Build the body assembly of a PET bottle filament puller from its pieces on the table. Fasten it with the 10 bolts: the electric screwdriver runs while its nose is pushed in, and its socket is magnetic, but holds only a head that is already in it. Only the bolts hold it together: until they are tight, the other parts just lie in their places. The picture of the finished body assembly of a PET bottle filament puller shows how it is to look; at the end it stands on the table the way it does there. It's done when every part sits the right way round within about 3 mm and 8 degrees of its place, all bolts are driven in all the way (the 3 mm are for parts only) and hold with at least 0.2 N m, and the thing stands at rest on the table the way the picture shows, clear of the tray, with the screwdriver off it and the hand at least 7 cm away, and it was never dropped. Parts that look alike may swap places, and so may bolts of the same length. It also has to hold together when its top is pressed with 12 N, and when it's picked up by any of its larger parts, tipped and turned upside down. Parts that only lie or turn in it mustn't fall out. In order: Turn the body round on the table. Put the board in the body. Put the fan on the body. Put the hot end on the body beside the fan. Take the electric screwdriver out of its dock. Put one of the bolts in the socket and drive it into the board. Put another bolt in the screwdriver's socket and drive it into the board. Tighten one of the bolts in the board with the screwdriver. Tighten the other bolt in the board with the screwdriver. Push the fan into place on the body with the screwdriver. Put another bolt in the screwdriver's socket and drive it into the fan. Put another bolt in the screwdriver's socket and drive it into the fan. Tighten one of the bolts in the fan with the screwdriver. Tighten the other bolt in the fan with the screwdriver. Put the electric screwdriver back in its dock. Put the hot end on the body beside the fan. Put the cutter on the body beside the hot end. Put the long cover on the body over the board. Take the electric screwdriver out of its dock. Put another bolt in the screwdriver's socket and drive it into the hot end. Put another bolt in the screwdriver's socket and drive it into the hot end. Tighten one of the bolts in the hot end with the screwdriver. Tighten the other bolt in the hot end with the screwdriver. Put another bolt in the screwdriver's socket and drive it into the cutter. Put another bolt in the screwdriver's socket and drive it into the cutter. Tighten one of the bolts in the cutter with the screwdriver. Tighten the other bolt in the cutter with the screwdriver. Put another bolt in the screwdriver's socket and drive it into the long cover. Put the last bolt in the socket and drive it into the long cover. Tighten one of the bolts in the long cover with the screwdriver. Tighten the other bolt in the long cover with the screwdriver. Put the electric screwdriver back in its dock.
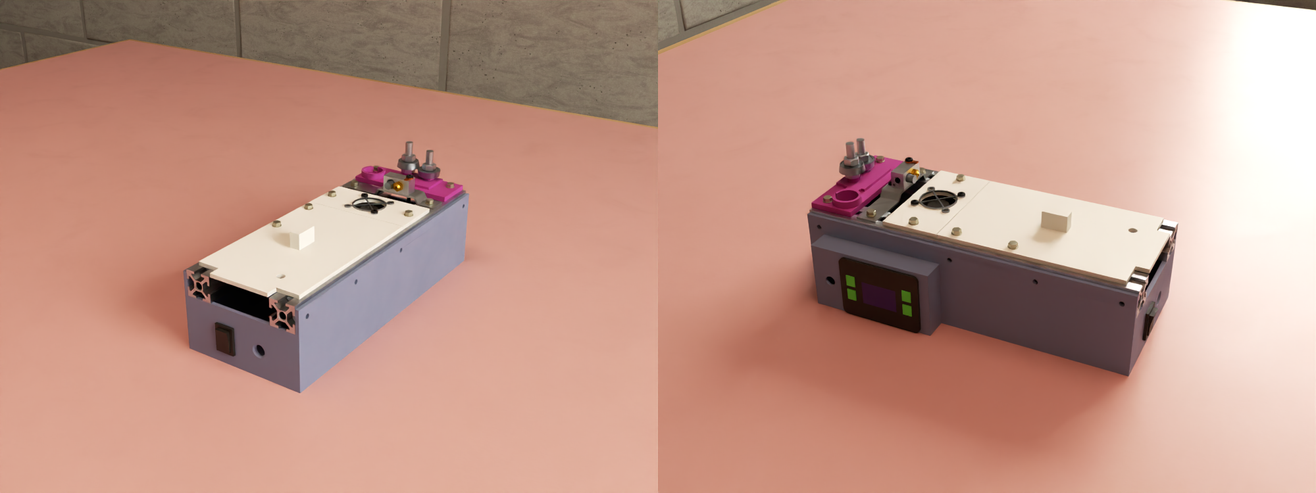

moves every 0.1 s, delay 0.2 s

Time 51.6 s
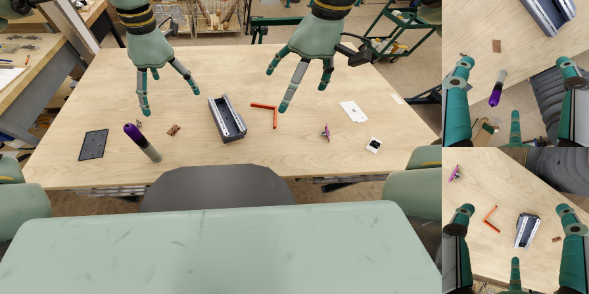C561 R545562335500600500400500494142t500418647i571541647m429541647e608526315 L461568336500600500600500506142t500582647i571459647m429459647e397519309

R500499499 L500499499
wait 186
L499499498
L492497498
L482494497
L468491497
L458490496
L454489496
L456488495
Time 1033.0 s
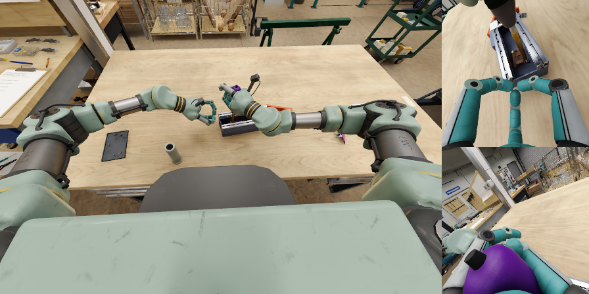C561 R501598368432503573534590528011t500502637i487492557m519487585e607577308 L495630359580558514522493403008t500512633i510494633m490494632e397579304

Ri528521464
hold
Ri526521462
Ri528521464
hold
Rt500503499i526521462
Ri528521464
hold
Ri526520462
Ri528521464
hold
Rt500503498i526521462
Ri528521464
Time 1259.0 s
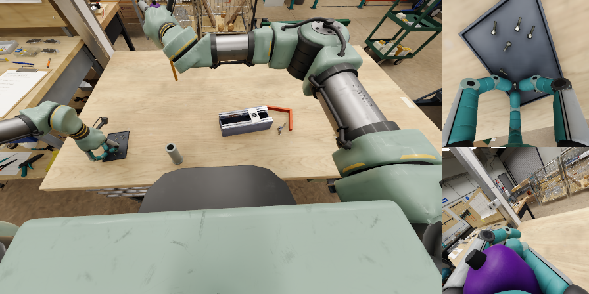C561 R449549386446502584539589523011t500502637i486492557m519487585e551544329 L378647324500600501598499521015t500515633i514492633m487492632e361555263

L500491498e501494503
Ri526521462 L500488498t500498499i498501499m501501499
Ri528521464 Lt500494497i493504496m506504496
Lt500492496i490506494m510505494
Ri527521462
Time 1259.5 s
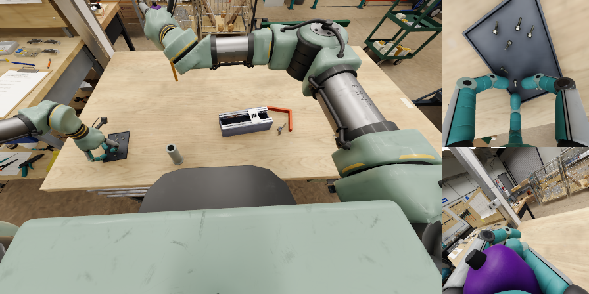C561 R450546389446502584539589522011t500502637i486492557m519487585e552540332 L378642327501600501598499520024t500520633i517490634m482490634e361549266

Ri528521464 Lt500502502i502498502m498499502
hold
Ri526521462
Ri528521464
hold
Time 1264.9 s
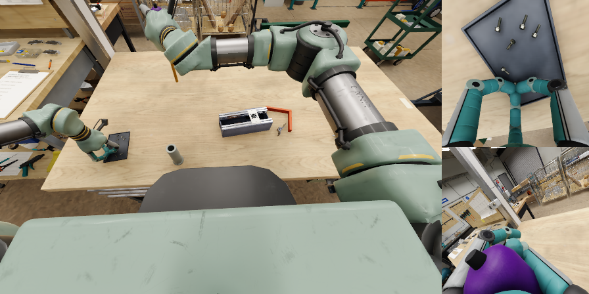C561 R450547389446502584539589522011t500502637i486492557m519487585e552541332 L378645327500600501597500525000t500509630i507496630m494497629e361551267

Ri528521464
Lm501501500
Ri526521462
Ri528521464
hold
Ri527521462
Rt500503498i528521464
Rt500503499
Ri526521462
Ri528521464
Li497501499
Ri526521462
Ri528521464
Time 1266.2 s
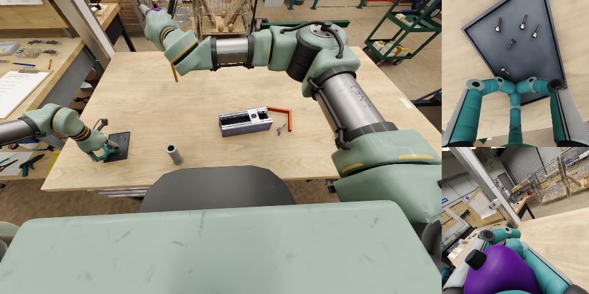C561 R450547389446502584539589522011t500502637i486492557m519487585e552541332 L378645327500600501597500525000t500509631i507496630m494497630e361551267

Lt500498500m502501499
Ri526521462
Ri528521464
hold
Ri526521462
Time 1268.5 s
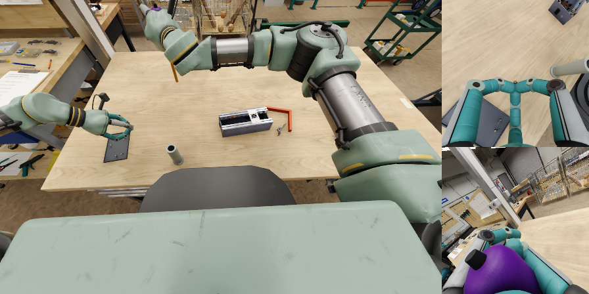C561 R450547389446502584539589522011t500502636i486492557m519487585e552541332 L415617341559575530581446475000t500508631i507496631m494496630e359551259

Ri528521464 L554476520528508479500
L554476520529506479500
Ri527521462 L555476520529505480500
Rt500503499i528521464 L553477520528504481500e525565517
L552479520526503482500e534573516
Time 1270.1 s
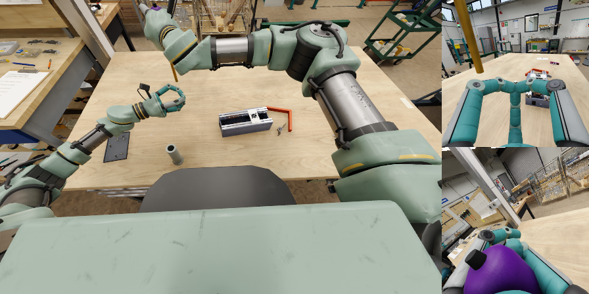C561 R450546389446502584539589522011t500502637i486492557m519487585e552541332 L468597363590498544539455419000t500508631i507496631m494496630e380594276

hold
Ri526521462
Ri528521464
hold
Ri526521462
Ri528521464
hold
Ri527521462
Ri528521464
hold
Ri526521462
Ri528521464
hold
Ri526521462
Ri528521464
hold
Ri526521462
Ri528521464
hold
Ri526521462
Ri528521464
hold
Ri526521462
Ri528521464
R503498496
R507499489t500502499i526521462
R512501480499501500500i528521464
R516501473t500503499 L502498498
R517502471i527521462
R514504478i528521464
R508506486
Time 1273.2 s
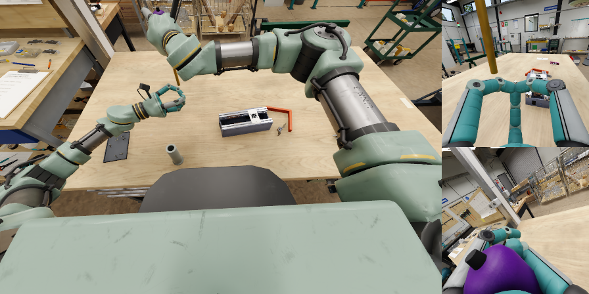C561 R454547382447502585539590522011t500502637i486492557m519487585e557543332 L468597363590498544539455419000t500508631i507496631m494496630e380594276

R504504494i526521462
Rt500502499i528521464
R501499498t500503498 L501498499
Rt500502499i526521462
Rt500503498i528521464
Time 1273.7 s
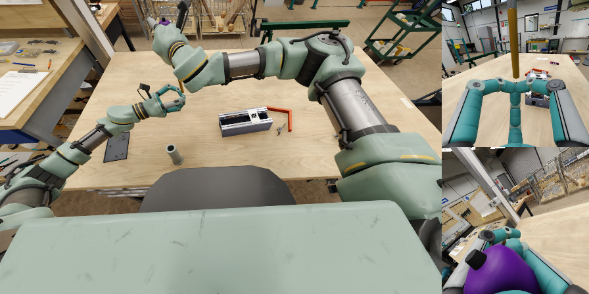C561 R457549378447502585539590522011t500502637i486492557m519487585e558545332 L468597363590498544539455419000t500508631i507496631m494496630e380594276

Rt500502499 L501498499
Ri526521462
Rt500503498i528521464
Rt500502499
Ri527521462
Ri528521464
Rt500503499
Ri526521462
Ri528521464
hold
Ri526521462
Ri528521464
hold
Ri527521462
Ri528521464
hold
Ri526521462
Ri528521464
hold
Ri526521462
Ri528521464
hold
Ri526521462
Ri528521464
hold
Ri526521462
Ri528521464
R501499499
R502501500i527521462
R502503501i528521464
R502504501
R501505501i526521462
R501505501i528521464
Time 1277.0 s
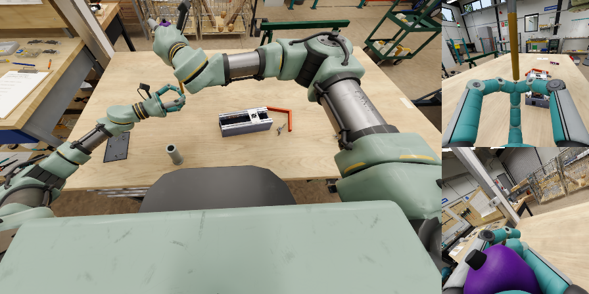C561 R457550378447502585539590522011t500501637i486492557m519487585e558546332 L468596363590498544539455419000t500508631i507496631m494496630e380593276

R501505501
R501504501i526521462 Lt500498499i497503498m503502499
Ri528521464 Lt500497498i496504497m505503497
hold
Ri527521462 Lt500496497i495505496m507504496
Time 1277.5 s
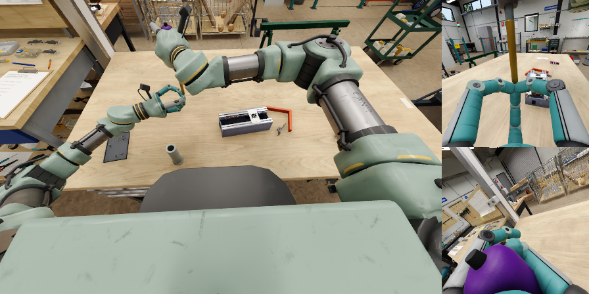C561 R457553379447503585539590521011t500501637i486492557m519487585e558547332 L468597363590498544539455420000t500508632i506495631m493496631e380594276

R501501499i528521464
R501502499
Ri527521462
R502502499t500502499i528521464
R502502499t500503498
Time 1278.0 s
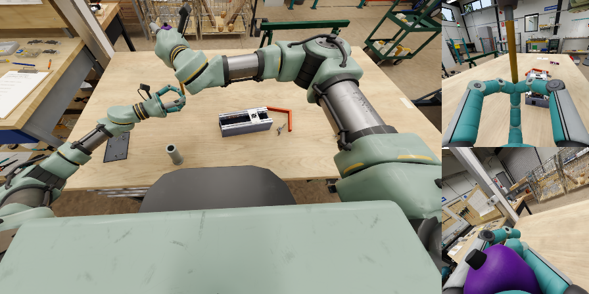C561 R457553379447504585539590520011t500501637i486492557m519487585e558547332 L468597363590498544539455420000t500508632i505495632m492496631e381594276

R502503499i527521462 Lt500497498i498503497m505502498
Ri528521464 Li499503498m504502498
hold
Ri527521462 Li498504497m505502498
Ri528521464 Lt500496497i498505496m506503497
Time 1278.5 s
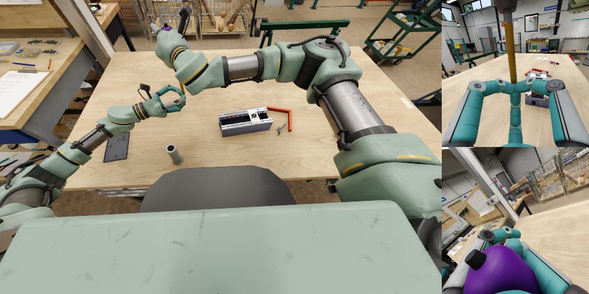C561 R457553380447504585539590520011t500502637i486492557m519487585e558547332 L468597363590498544539455419000t500508632i504495632m492496631e380594276

Li497506496m507503496
Ri527521462
Ri528521464e499520499 L502500499500500500500i496504496
L502500499i495504495m508503495
Ri527521462
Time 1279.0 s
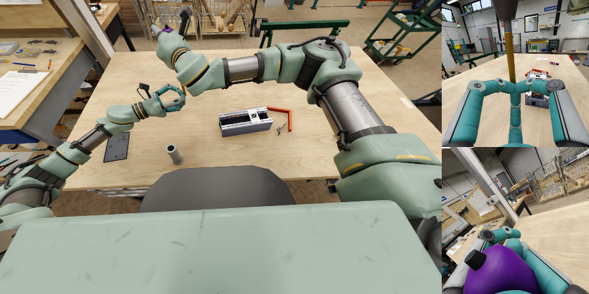C561 R457554380447503585540589522011t500502637i486492557m519487585e558548332 L468596363590498544539455419000t500508632i505495632m492496632e380593276

Ri528521464
hold
Ri527521462
Ri528521464
R501495497
R501491495i527521462
R501488494i528521464
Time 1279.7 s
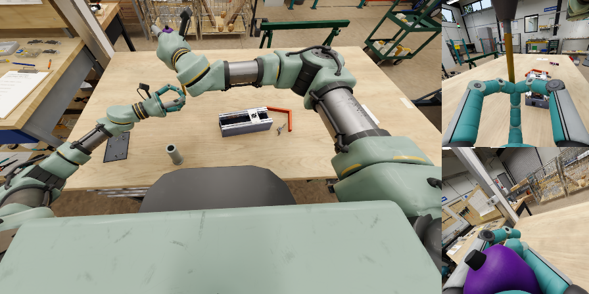C561 R457554380447502585540589523011t500502637i486492557m519487585e558552332 L468596363590497544538455419000t500507631i505495632m492496631e380594276

R500487494 Lt500496498m506504496
R500485495i527521462
R500482497i528521464 Li495505496
R501482498 L501500499m506502497
R501498499i527521462 L501498499t500496498
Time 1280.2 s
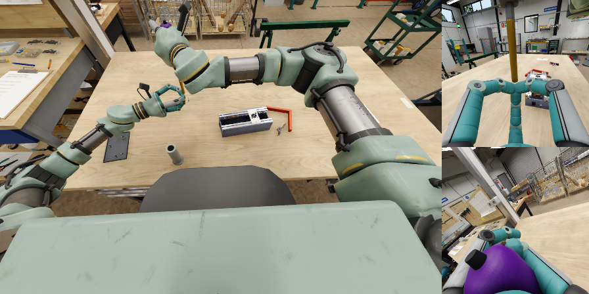C561 R457550378447502585539589522011t500502637i486492557m519487585e558550332 L468596363590497544539455419000t500507631i505496631m494497631e380594276

R502504499i528521464
Li494504495m506502496
Ri527521462 Lm506503496
Ri528521464
R501498498
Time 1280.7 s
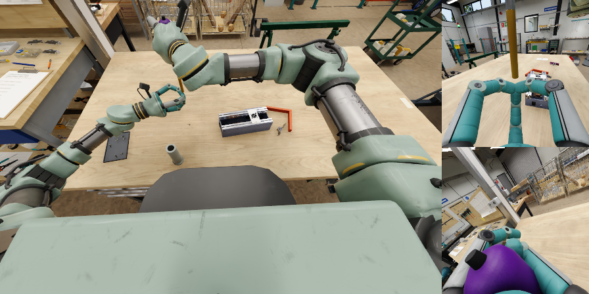C561 R457549379447502585539590522011t500502637i487492557m519487585e558549332 L468596364590498544539455419000t500506632i505496632m494497631e381594276

Ri527521462
Ri528521464
hold
Ri527521462
Ri528521464
R501496498
R501489498i527521462
R501483498i528521464
R501485498
Ri527521462
Ri528521464
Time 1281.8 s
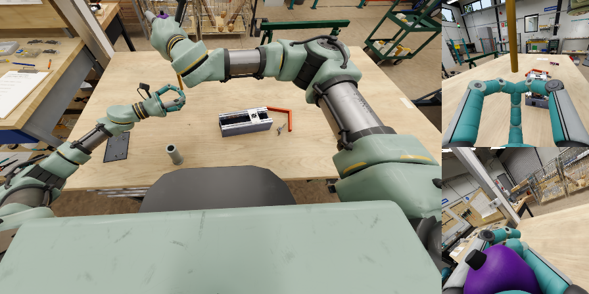C561 R457546378447502585539590522011t500502637i486492557m519487585e558547332 L468596363590498544539455419000t500506632i505496632m494498631e380594276

hold
Ri527521462
Ri528521464
R501498498
Rt500503498i527521462
Rt500503499i528521464
hold
Ri527521462
Ri528521464
hold
Ri527521462
Ri528521464
hold
Ri527521462
Ri528521464
hold
Ri527521462
Ri528521464
hold
Ri527521462
Ri528521464
hold
Rt500502499i527521462
Rt500503498i528521464
Rt500502499
Rt500503498i527521462
Ri528521464
Rt500502499
Ri527521462
Ri528521464
Rt500503499
Ri527521462
Ri528521464
hold
Ri527521462
Ri528521464
hold
Ri527521462
Ri528521464
hold
Ri527521462
Ri528521464
hold
Ri527521462
Ri528521464
Rt500502499
Rt500503498i527521462
Rt500502499i528521464
Rt500503498
Ri527521462
Ri528521464
hold
Ri527521462
Ri528521464
hold
Ri527521462
Ri528521464
hold
Ri527521462
Ri528521464
hold
Ri527521462
Ri528521464
hold
Ri527521462
Ri528521464
hold
Ri527521462
Ri528521464
hold
Ri527521462
Ri528521464
hold
Ri527521462
Ri528521464
hold
Ri527521462
Rt500503499i528521464
hold
Ri527521462
Ri528521464
hold
Ri527521462
Ri528521464
hold
Ri527521462
Ri528521464
hold
Ri527521462
Ri528521464
hold
Ri527521462
Ri528521464
hold
Ri527521462
Ri528521464
hold
Ri527521462
Ri528521464
hold
Ri527521462
Ri528521464
hold
Ri526521462
Ri528521464
Rt500502499
Rt500503498i527521462
Rt500502499i528521464
Rt500503498
Ri527521462
Rt500502499i528521464
hold
Ri526521462
Ri528521464
Rt500503499
Ri527521462
Ri528521464
hold
Ri527521462
Ri528521464
hold
Ri527521462
R506499499i528521464
R515501499
R526503500i527521462
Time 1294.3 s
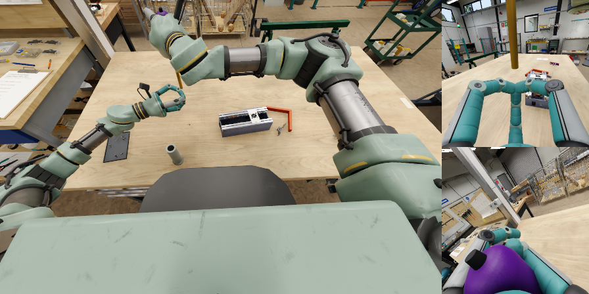C561 R456545378447502585539590522011t500501637i486492557m519487585e558546332 L468596363590498544539455419000t500506632i505496632m494498631e380594276

R537506500499501499500i528521464
R546508500499502499500
R553510500499503499500i527521462
R556510500i528521464
R557510501500502500500
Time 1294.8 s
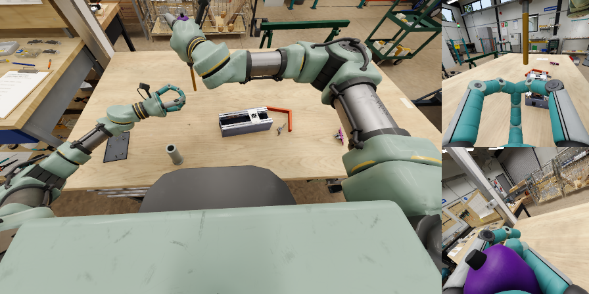C561 R471548378448503586540589521010t500501637i486492557m519487585e569548331 L468596363590498544539455419000t500506632i505496632m494498631e380594276

R557510501500502500500i527521462
R557510500499503500500i528521464
R557509499499503499500
R557509500i527521462
R558510500500502499500i528521464
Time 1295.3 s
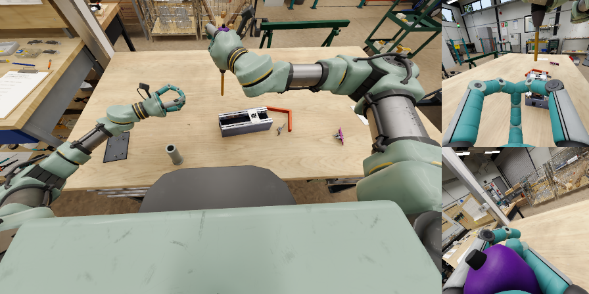C561 R496553379452503588540590519010t500501637i486492557m519487585e593552324 L468596363590498544539455419000t500506632i505496632m494498631e380594276

R558509500500502500500
R558509499500503500500i527521462
R557509500i528521464e542499463
R557510500499502499500
R557509500499502499500i527521462
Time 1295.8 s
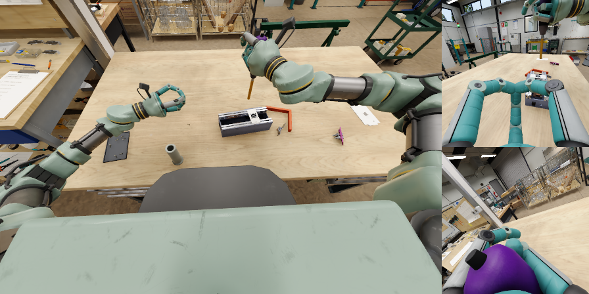C561 R523559379455503589541589518010t500501637i486492557m519487585e615554309 L468596363590498544539455419000t500506632i505496632m494498631e380594276

R556510499499503500500i528521464
R555509499
R552508499500502500500i527521462
R548507500500502499500i528521464
R539506500
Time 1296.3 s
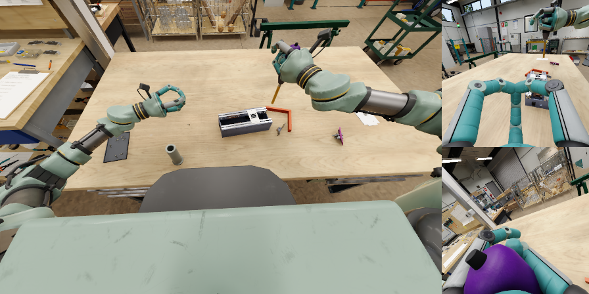C561 R548564380458503591541590516010t500501637i486492557m519487585e631554291 L468596364590498544539455419000t500506632i505496632m494498631e380594276

R529504501i527521462
R518502500499501500500i528521464
hold
Ri527521462
R500498499t500502499i528521464
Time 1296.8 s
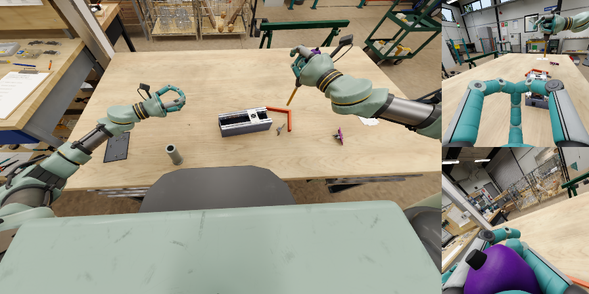C561 R563567380460503592542589515010t500501637i486492557m519487585e637554279 L468596364590498544539455419000t500506632i505496632m494498631e380594276

hold
Ri527521462
Ri528521464
hold
Ri527521462
Ri528521464
hold
Ri527521462
Ri528521464
hold
Ri527521462
Ri528521464
hold
Ri527521462
Ri528521464
hold
Ri526521462
Ri528521464
hold
Ri527521462
Ri528521464
Li494504496
Ri527521462 L500502499499501504500t500501501i500501500m501500500
Ri528521464 L499506500497501511500t500506504i500501499m501500499e494485509
L498511501495502519500t500511501i510495500m491494501
Ri527521462 L498515501493503525500t500508500i509496501m492494501
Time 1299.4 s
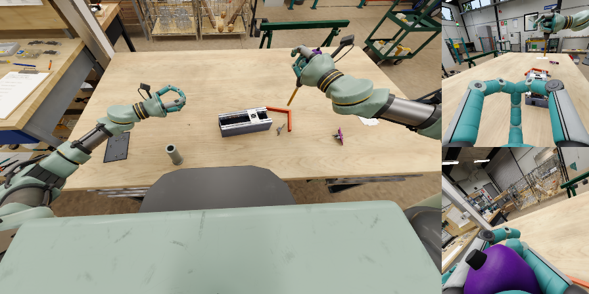C561 R563567380460503592542590515010t500501638i486492557m519487585e638554278 L468597364590501544539456419000t500507632i505496632m494497632e380593276

Ri528521464 L497519502492505531500t500507498i509495501m491494501
L496523503490506535500t500511500i512493501m488493501
Ri527521462 L495525504489508537500t500517501i517490504m483490504
Ri528521464 L496526505488509537500t500518508i522487514m478487514
L496525505487510537500t500527513i521488512m479488512
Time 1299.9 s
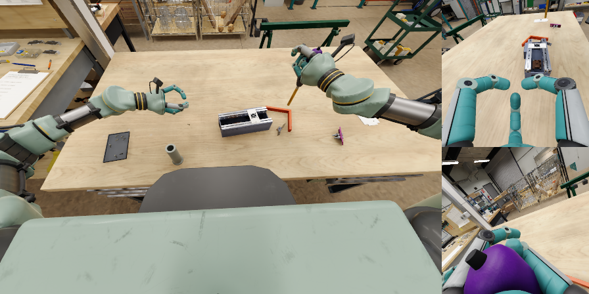C561 R563567380460503592542589515010t500501638i486492557m519487585e638554278 L467609365581549533552468420034t500525633i521488633m479488633e376567290

Ri527521462 L496525505487510536500t500528512i524486509m476486509
Ri528521464 L497522504488510532500t500530506i524486503m476486503
L498519503489510528500t500522501i522488501m478488501
R499498498i527521462 L498513502491508521500t500514499
Ri528521464 L499509501493506515500
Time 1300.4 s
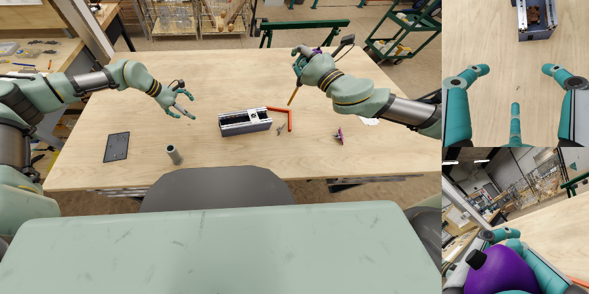C561 R563567380460503592542590515010t500501638i486492557m519487585e638554278 L465620367551585512553480417109t500563648i554469647m446469647e388553306

L499505500496503509500
Ri527521462 Lt500501500
Ri528521464
hold
Ri527521462
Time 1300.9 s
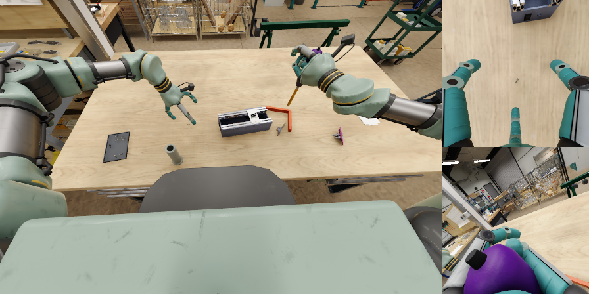C561 R563567380460503592542590515010t500501638i486492557m519487585e638554278 L464624367534594501550483415129t500573647i563464647m437464647e399548314

Ri528521464
hold
Ri527521462
Ri528521464
hold
Ri527521462
Ri528521464
hold
Ri527521462
Ri528521464
hold
Ri527521462
Ri528521464
hold
Ri527521462
Ri528521464
hold
Ri527521462
Ri528521464
hold
Ri527521462
Ri528521464
hold
Ri527521462
Ri528521464
hold
Ri527521462
Ri528521464
hold
Ri527521462
Ri528521464
hold
Ri527521462
Ri528521464
hold
Ri527521462
Ri528521464
hold
Ri527521462
Ri528521464
hold
Ri527521462
Ri528521464
hold
Ri527521462
Ri528521464
hold
Ri527521462
Rt500503498i528521464
hold
Ri527521462
Ri528521464
hold
Ri527521462
Ri528521464
hold
Ri527521462
Ri528521464
hold
Ri527521462
Ri528521464
hold
Ri527521462
Ri528521464
hold
Ri527521462
Ri528521464
L499500499500501501500t500494500i496502500m504502500
Ri527521462 L499504499501506504500t500487500i490505500m510505500
Ri528521464 L498509498503511508500m510505500
L498515498504518513500t500492500i491505500m510505500
Ri527521462 L497520498505522517500t500496500i491505500m510506500
Ri528521464 L497521499504524518500t500497500i490506500m510506500
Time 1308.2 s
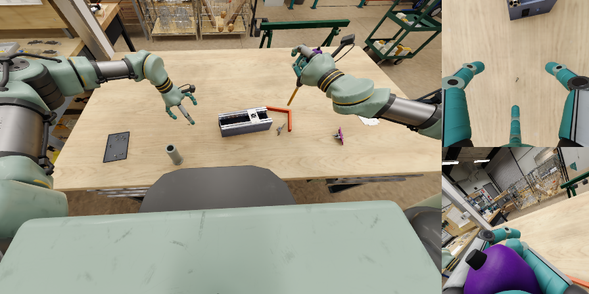C561 R563567380460503592542590515010t500501637i486492557m519487585e638554278 L463626367530595501545486412111t500562647i555468647m445468647e401548316

L496519498503522517500t500495500i490506500m510506500
Ri527521462 L496514498501518514500t500493500i490506500m510506498
Ri528521464 L496509498501513510500t500492500i490506495m510506494
L498504499500507506500t500492500i490506491m510506490
Ri527521462 Lt500492500i489506487m511506488
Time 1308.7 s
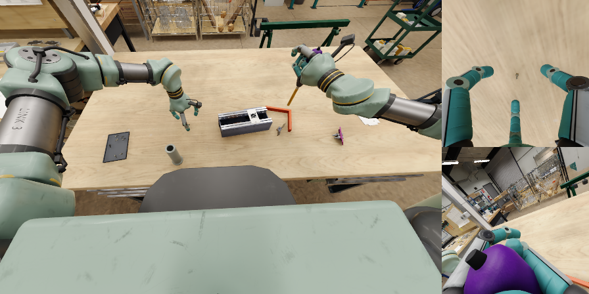C561 R563567380460503592542590515010t500501637i486492557m519487585e638554278 L461635367505600500515499401085t500555647i542476647m459476646e413546321

Ri528521464 Lt500489493i490506490m510506491
L499499498t500488490i490506494m510506495
Ri527521462 Lt500488488i491505498m509505499
Ri528521464 Lt500488491i490506499m511506499
Lt500491495i495503500m505503500
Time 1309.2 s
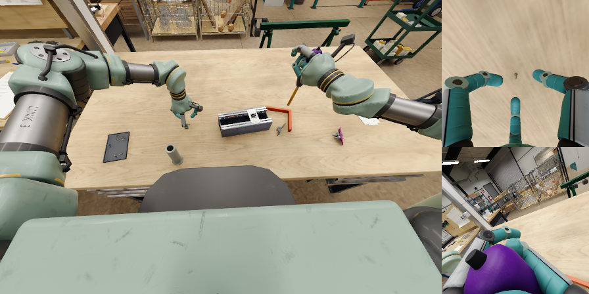C561 R563567380460503592542590515010t500501637i486492557m519487585e638554278 L461637367500600499509499400049t500539641i526485633m475486633e416546322

Ri527521462 Lt500494498i495503500m505503500
Ri528521464 Lt500496500i496502500
Lt500496500
Ri527521462 Lt500496500
Ri528521464 Lt500493500
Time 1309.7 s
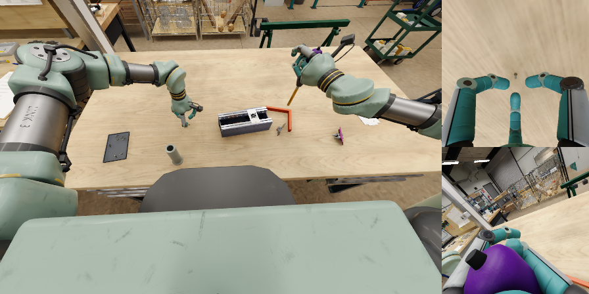C561 R563567380460503592542590515010t500501637i486492557m519487585e638554278 L461637367500600499509499400025t500526633i516491633m485491633e415546322

hold
Ri527521462 Lt500495500
Ri528521464 Lt500499499i497502498m503502498
Lt500499500i501500500m500500499
Ri527521462 Lt500499500i501500500m499500500
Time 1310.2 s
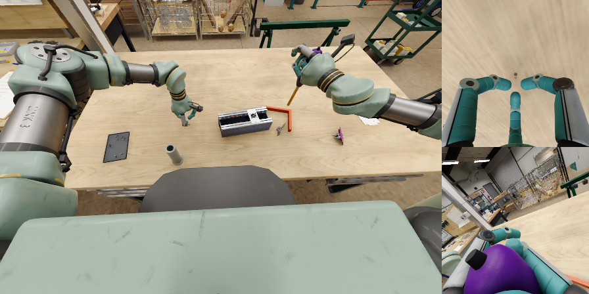C561 R563567380460503592542590515010t500501637i486492557m519487585e638554278 L461637367500600499509499400018t500518633i514492633m486492633e415546322

Ri528521464 Lm499499501
hold
Ri527521462
Ri528521464
hold
Ri527521462
Ri528521464
hold
Ri527521462
Ri528521464
hold
Ri527521462
Ri528521464
hold
Ri527521462
Ri528521464
hold
Ri527521462
Ri528521464
hold
Ri527521462
Ri528521464
hold
Ri527521462
Ri528521464
hold
Rt500503499i527521462 L499502499
Ri528521464 L498509499501499500500
L497516499
Ri526521462 L497517498500498500500
Ri528521464 L498515498
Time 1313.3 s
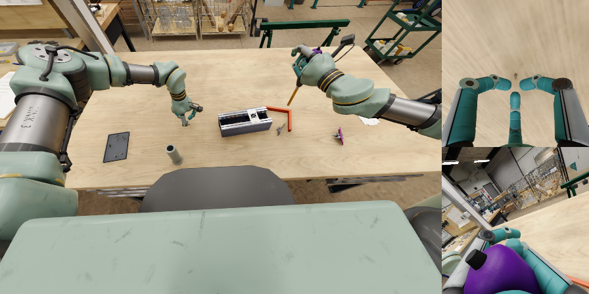C561 R563567380460503592542590515010t500501637i486492557m519487585e638554278 L461638367500600500509500400017t500517632i514492632m486492633e416547322

L499512498
Ri527521462 L499508499
Ri528521464 L499504499
hold
Ri527521462
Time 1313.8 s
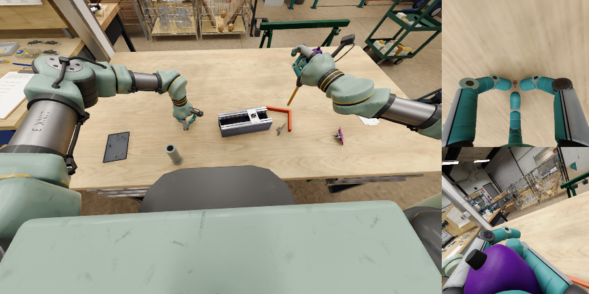C561 R563567380460503592542590515010t500501637i486492557m519487585e638554278 L460645367500600499511499401017t500516632i514492632m486492632e417552322

Ri528521464
Li500499501
Ri527521462
Ri528521464 Lt500500501m499500501
hold
Ri526521462 L499501498
Ri528521464 Li500498501
Li500499500m500500501
Ri527521462 Lt500498499i497501499m503502499
Ri528521464 Lt500496498i495503497m506503497
Lt500495497i493504496m507504496
Rt500502499i527521462 Lt500496498
Ri528521464 Lt500497499i496503498m504502498
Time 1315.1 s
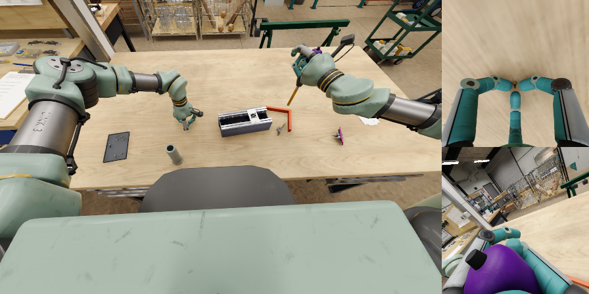C561 R563567380460503592542590515010t500501637i486492557m519487585e638554278 L460645367500600500511500401012t500514631i512493631m488493631e417552322

Lt500498500i497502499
Ri527521462 Lt500498500m503501499
Ri528521464
Lt500500501i499500501m501500501
Ri527521462 Lt500500501
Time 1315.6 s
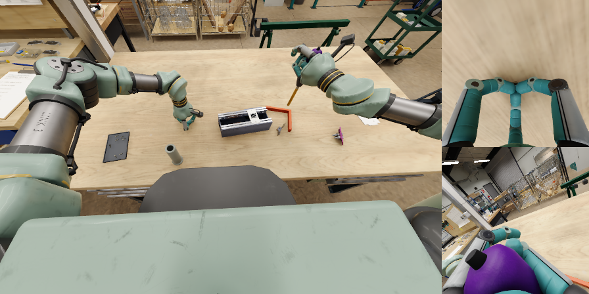C561 R563567380460503592542590515010t500501637i486492557m519487585e638554278 L460646366500600499511499401001t500509630i507496629m493496629e417552322

Ri528521464 Lt500499501
Li498501499m502500499
Ri527521462
Ri528521464 Lt500499500m502501499
hold
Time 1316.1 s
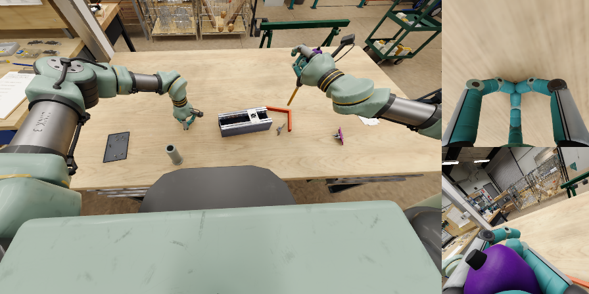C561 R563567380460503592542590515010t500501637i486492557m519487585e638554278 L460646366500600499511499401001t500509631i507496630m493496630e417552322

Ri527521462
Ri528521464
hold
Ri527521462
Ri528521464
hold
Rt500503499i527521462
Ri528521464
hold
Ri527521462
Ri528521464
hold
Ri527521462
Ri528521464 Lt500499500
hold
Ri527521462
Ri528521464
hold
Ri526521462
Ri528521464
hold
Ri527521462
Ri528521464
hold
R498498499t500502499i527521462
R490497499i528521464 L500493499
R480495500500499499500 L500484499501500499500
